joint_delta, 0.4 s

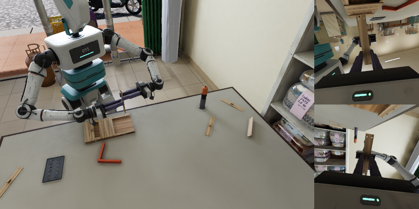R joints 25 47 -52 105 -32 26 -101, 457 -10 929, 32 95 -1, -95 32 0, 20. L joints 61 33 -76 67 -18 75 78, 464 6 969, -31 -95 -1, 95 -31 0, 28. Torso joints 345. Base. Camera 1293 -553 1761, -52 54 -66, 73 68 -2

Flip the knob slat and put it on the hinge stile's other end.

R503498497501498496503480 L499499500501501499500472 B500500500
